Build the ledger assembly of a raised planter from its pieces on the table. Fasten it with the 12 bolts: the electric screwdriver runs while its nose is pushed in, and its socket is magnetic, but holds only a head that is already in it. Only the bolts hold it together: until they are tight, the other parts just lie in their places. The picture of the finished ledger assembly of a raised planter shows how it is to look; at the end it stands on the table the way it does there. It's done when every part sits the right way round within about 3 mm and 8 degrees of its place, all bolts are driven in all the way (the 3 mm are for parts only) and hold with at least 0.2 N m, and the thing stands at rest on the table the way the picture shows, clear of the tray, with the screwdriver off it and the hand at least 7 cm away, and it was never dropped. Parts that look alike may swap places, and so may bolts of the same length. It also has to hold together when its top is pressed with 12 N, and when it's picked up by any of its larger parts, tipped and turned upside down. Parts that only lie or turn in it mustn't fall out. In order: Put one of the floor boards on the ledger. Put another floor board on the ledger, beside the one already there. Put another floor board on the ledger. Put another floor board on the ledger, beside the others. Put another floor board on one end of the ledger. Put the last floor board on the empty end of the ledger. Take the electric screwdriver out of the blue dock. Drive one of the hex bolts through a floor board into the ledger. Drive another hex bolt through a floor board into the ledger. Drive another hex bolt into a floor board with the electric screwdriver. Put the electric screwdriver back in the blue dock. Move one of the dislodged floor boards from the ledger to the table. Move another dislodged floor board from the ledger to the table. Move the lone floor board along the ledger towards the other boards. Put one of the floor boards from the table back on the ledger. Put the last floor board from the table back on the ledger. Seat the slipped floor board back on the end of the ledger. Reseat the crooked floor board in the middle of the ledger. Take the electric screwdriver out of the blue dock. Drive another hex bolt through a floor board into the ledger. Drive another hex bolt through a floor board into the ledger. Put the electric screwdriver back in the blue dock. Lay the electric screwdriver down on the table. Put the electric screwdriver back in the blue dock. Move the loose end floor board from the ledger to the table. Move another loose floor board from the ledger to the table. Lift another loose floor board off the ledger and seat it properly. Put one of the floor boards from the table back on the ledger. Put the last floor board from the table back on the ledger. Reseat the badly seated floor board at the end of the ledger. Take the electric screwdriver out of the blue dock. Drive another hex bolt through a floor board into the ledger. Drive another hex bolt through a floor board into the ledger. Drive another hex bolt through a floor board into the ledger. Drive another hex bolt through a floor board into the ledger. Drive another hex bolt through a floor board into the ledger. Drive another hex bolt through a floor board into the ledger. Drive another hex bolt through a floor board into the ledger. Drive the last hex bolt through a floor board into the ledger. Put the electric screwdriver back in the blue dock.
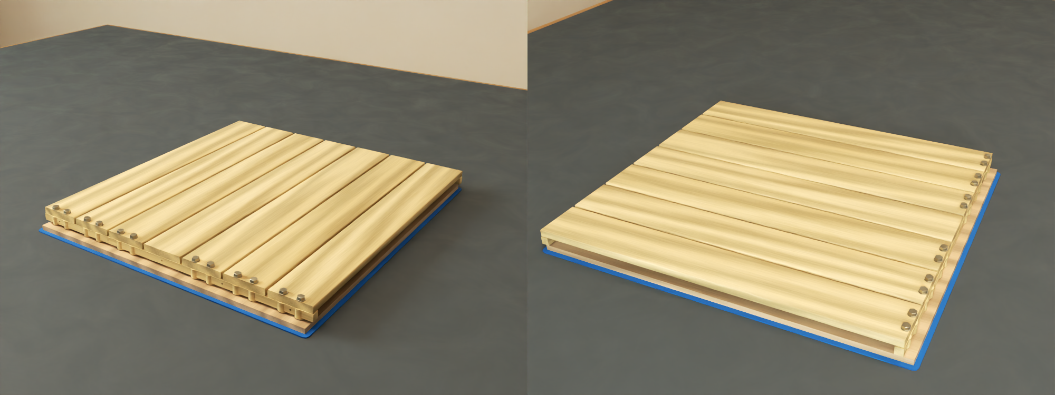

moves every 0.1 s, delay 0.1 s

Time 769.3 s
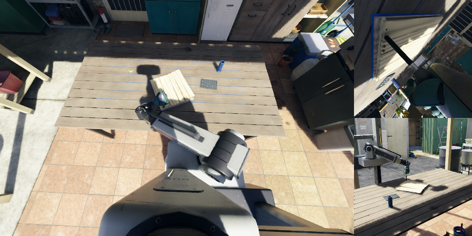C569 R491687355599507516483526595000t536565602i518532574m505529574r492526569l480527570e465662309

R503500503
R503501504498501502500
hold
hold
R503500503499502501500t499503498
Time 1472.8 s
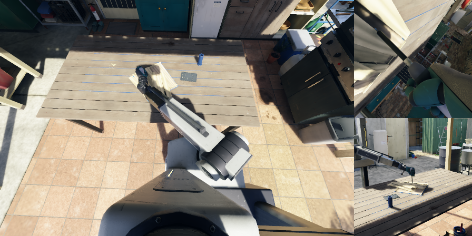C568 R439680428540515590409517538000t535565602i519532574m505528574r492526569l480527570e460655356

Rl502501477
hold
hold
hold
hold
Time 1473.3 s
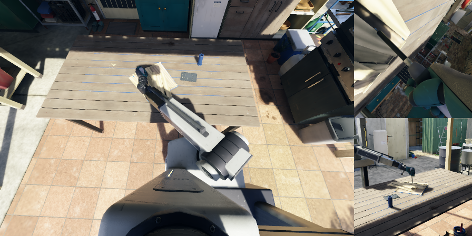C568 R439680428540515590409517538000t535565602i519532574m505528574r492526569l480527570e460655356

hold
hold
hold
hold
hold
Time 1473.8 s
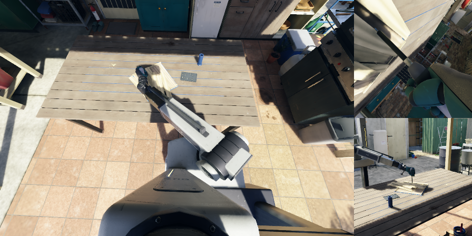C568 R439680428540515590409517538000t535565602i519532574m505528574r492526569l480527570e460655356

hold
hold
hold
hold
hold
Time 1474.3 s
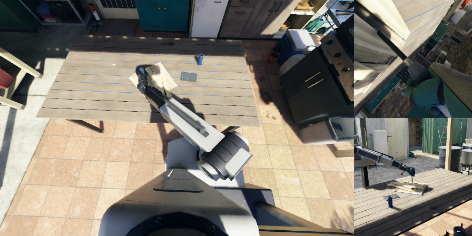C568 R439680428540515590409517538000t535565602i519532574m505528574r492526569l480527570e460655356

hold
hold
hold
hold
Rr499503484
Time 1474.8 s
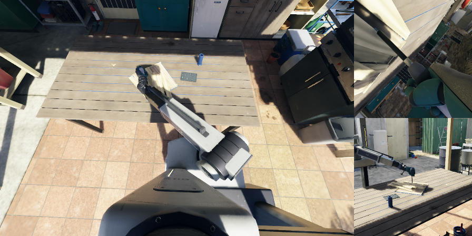C568 R439680428540515590409517538000t535565602i519532574m505528574r492526569l480527570e460655356

hold
hold
hold
hold
hold
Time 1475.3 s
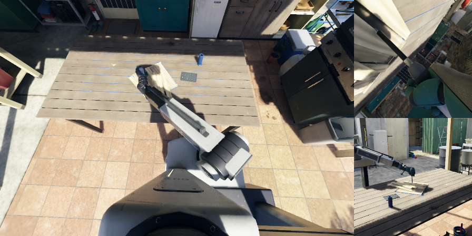C568 R439680428540515590409517538000t535565602i519532574m505528574r492526569l480527570e460655356

Rl502501478
hold
hold
R503500502
R504500503
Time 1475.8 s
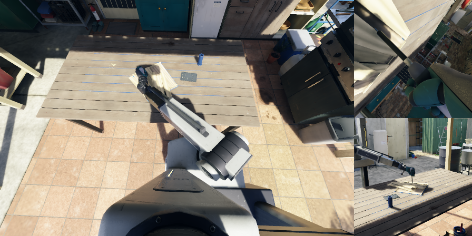C568 R439680428540515590409517538000t535565602i519532574m505528574r492526569l480527570e461655356

hold
hold
hold
hold
hold
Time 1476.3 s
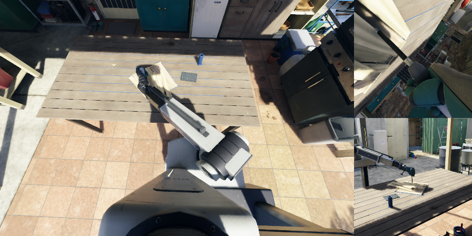C568 R440680428540516590409517538000t535565602i519532574m505528574r492526569l480527570e461655356

hold
hold
hold
hold
R503499502r500503484
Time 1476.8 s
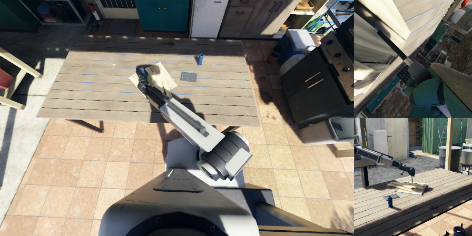C568 R440680428540516590409516538000t535565602i519532574m505528574r492526569l480527570e461655356

hold
R503499502
hold
Rr499503484
Rl502501478
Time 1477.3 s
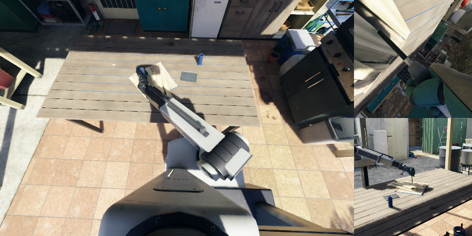C568 R440680428540516590409516538000t535565602i519532574m505528574r492526569l480527570e461655356

hold
hold
R502500502
hold
hold
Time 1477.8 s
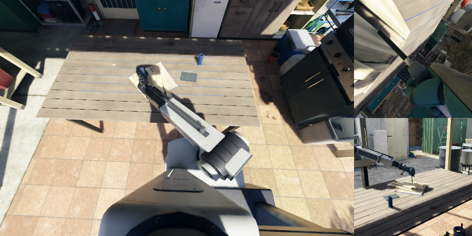C568 R440680429540516590409516538000t535565602i519532574m505528574r492526569l480527570e461655356

hold
R503499502
hold
hold
hold
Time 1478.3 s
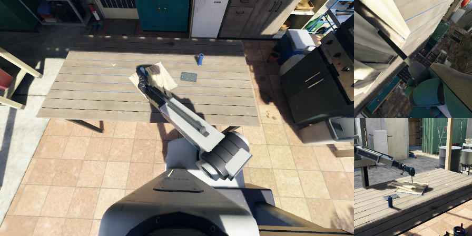C568 R440680429540516590409516538000t535565602i519532574m505528574r492526569l480527570e461655356

hold
Rr499503485l503501478
hold
R502500502
Rl502501478
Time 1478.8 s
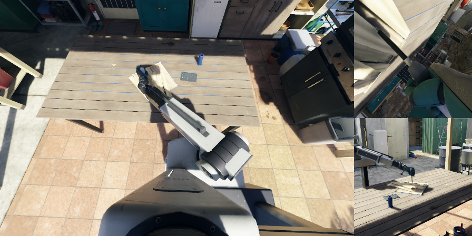C568 R441679429540516590409516538000t535565602i519532574m505528574r492526569l480527570e462655357

hold
hold
R501501502
hold
hold
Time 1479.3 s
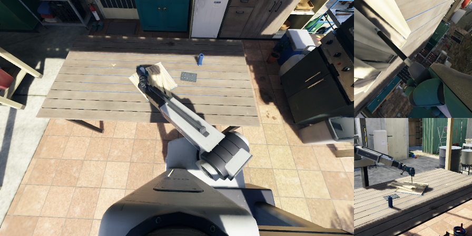C568 R441679429540516590409517538000t535565602i519532574m505528574r492526569l480527570e462655357

R501500501
hold
hold
hold
hold
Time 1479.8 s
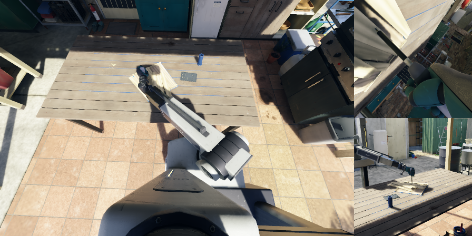C568 R441679429540516590409517537000t535565602i519532574m505528574r492526569l480527570e462655357

hold
Rl502501478
hold
R503500502
R503500503
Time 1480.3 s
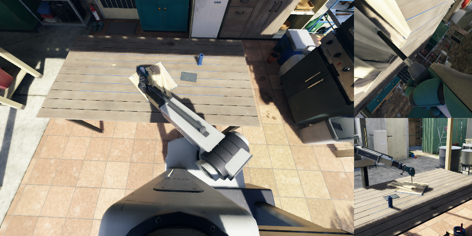C568 R441679429540516590409517537000t535565602i519532574m505528574r491526569l480527570e462655357

hold
hold
hold
hold
Rt499503498
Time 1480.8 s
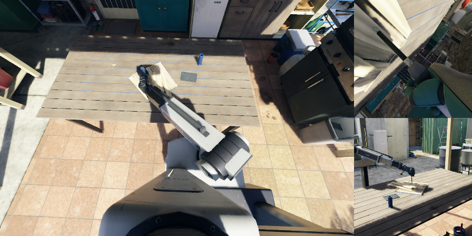C568 R441679430540515590409517537000t535565602i519532574m505528574r491526569l480527570e462655357

hold
Rl503501478
Rr500503485
hold
hold
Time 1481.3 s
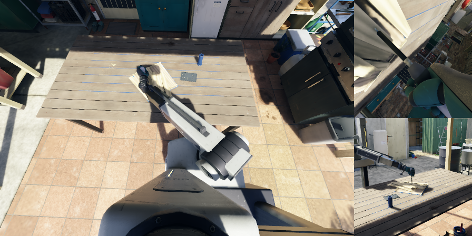C568 R441679430540515590409517537000t536565602i519532574m505528574r492526569l480527570e462655357

hold
hold
hold
hold
hold
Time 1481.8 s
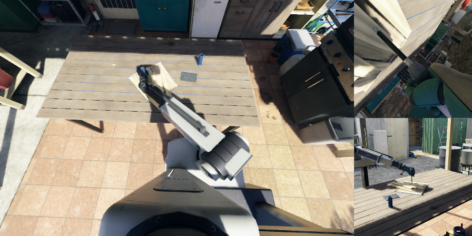C568 R441679430540515590409517537000t536565602i519532574m505528574r492526569l480527570e462655357

hold
hold
hold
hold
hold
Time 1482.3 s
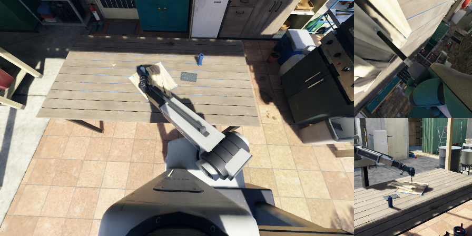C568 R441679430540515590409517537000t536565602i519532574m505528574r492526569l480527570e462655357

hold
hold
Rl502501479
hold
hold
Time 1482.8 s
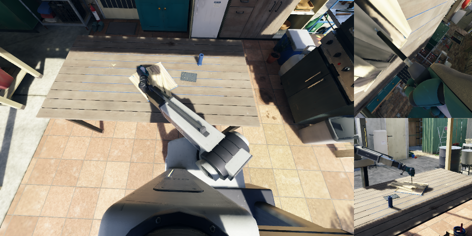C568 R441679430540515590409517537000t536565602i519532574m505528574r492526569l480527570e462655357

hold
hold
hold
hold
Rt498503499
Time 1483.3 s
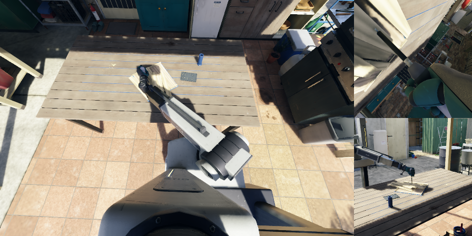C568 R441679430540515590409517537000t536565602i519532574m505528574r492526569l480527570e462655357

hold
hold
Rt499504498
hold
hold
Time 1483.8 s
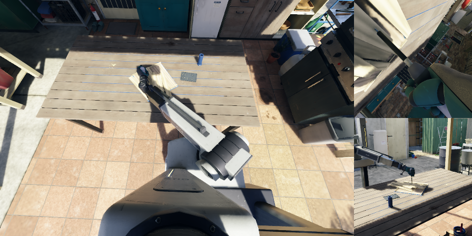C568 R441679430540515590409517537000t535565602i519532574m505528574r492526569l480527570e462655357

hold
Rl503501478
hold
hold
hold
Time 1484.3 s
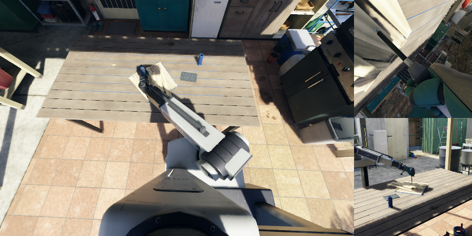C568 R441679430540515590409518537000t535565602i519532574m505528574r492526569l480527570e462655357

hold
hold
Rt499504497
hold
hold
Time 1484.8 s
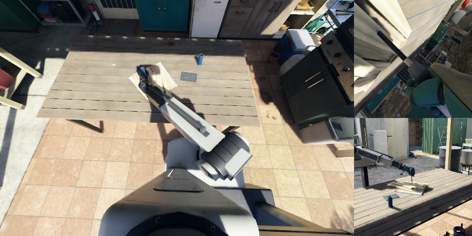C568 R441679430540515590409518537000t535565602i519532574m505528574r492526569l480527570e462655357

hold
hold
hold
Rl502501479
hold
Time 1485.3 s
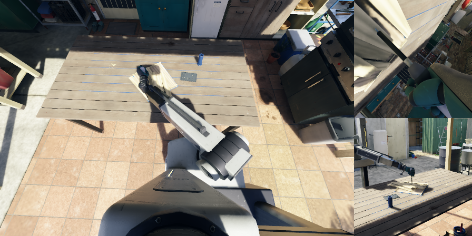C568 R441679430540515590409518537000t536566601i519532574m505528574r492526569l480527570e462655357

hold
Rt498503498
Rr500504486l503501479
hold
Rt499503499
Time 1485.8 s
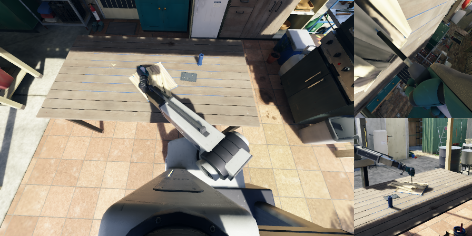C568 R441679430540515590409518537000t535566601i519532574m505528574r492526569l480527570e462655357

hold
hold
hold
Rr499503485
hold
hold
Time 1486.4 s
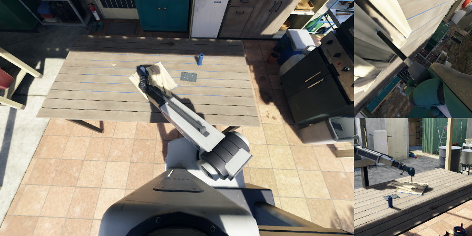C568 R441679430540515590409518537000t535565602i519532574m505528574r492526569l480527570e462655357

Rr500503485
hold
hold
Rl502501479
hold
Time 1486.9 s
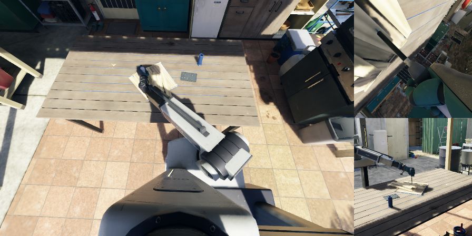C568 R441679430540515590409518537000t535565602i519532574m505528574r492526569l480527570e462655357

hold
hold
hold
hold
Rr500503484
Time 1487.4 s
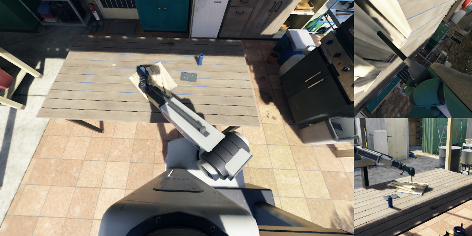C568 R441679430540515590409518537000t535565602i519532574m505528574r492526569l480527570e462655357

Rl503501479
hold
hold
hold
hold
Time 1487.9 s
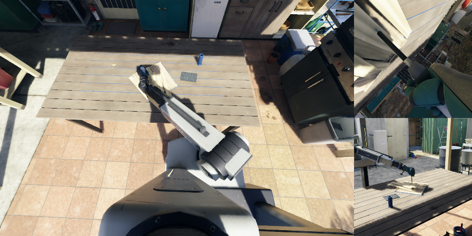C568 R441679430540515590409518537000t535565602i519532574m505528574r492526569l480527570e462655357

hold
Rt499504497
hold
hold
R501499501
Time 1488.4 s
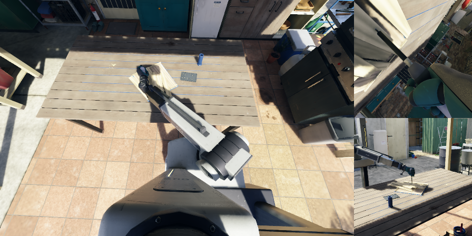C568 R441679430540515590409518537000t536566601i519532574m505528574r492526569l480527570e462655357

R501497501
R501495500
R501494500t498503498
R501496500l502501479
Rt498503499
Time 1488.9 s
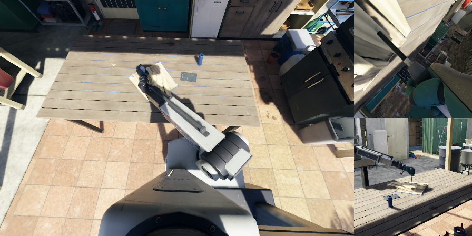C568 R441677429540514591409518537000t535566601i519532574m505528574r492526569l480527570e462653357

hold
Rt499503499
hold
hold
Rt499503498
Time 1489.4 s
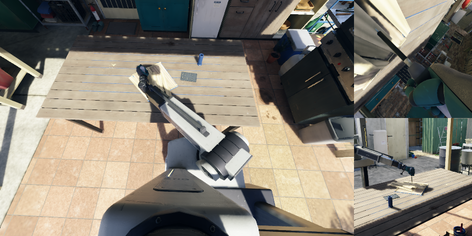C568 R441677429540514591409518537000t535565602i519532574m505528574r492526569l480527570e462653357

R498499499
R495498497
R493498496r499503483l503501479
R492498496
R495498497
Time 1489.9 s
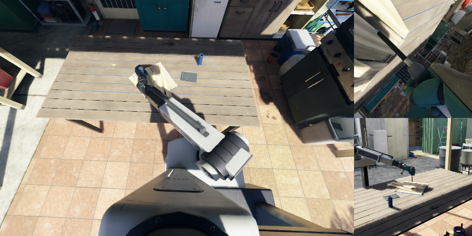C568 R438677427540514591409518538000t535565602i519532574m505528574r491526569l480527570e459653355

hold
R500500500
hold
hold
Rl502501479
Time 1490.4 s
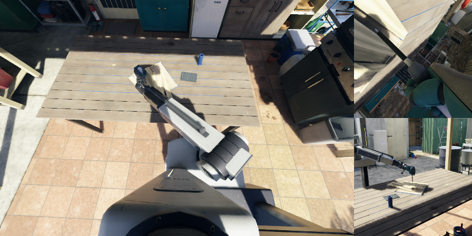C568 R437677427540514591409518538000t535565602i519532574m505528574r491526569l480527570e459653355

hold
Rr500503483
hold
hold
hold
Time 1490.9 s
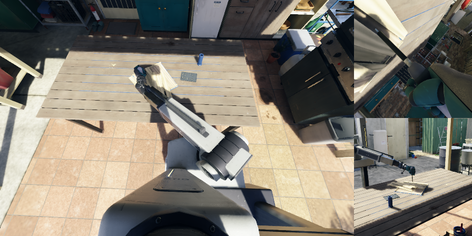C568 R437677427540514591409518537000t535565602i519532574m505528574r492526569l480527570e459653355

hold
hold
Rl503501479
hold
hold
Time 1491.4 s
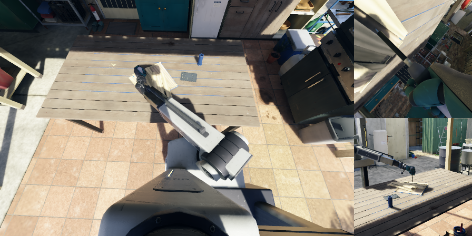C568 R437677427540514591409518537000t535565602i519532574m505528574r492526569l480527570e459653355

hold
hold
hold
hold
hold
hold
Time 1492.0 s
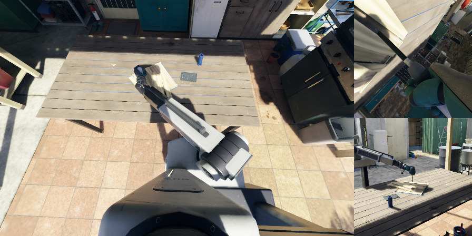C568 R437677427540514591409518537000t535565602i519532574m505528574r492526569l480527570e459653355

Rl502501479
hold
hold
hold
hold
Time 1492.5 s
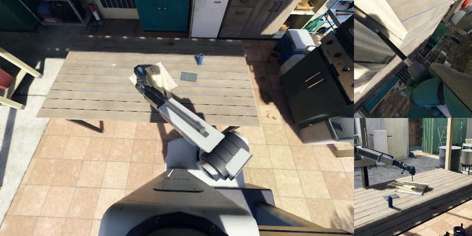C568 R437677427540514591409518537000t535565602i519532574m505528574r492526569l480527570e459653355

hold
hold
hold
hold
hold
